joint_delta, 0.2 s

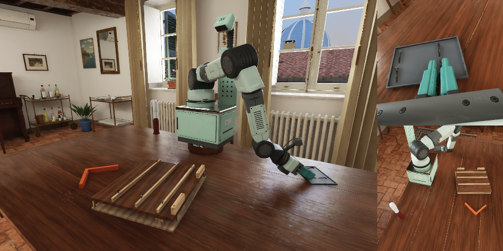R joints -51 74 18 105 117 42 -7, 65 507 21, -47 71 -53, 84 55 0, 10. Camera 928 534 406, -80 -55 -24, -57 82 -1

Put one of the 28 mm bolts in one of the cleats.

R501503499499500501498497
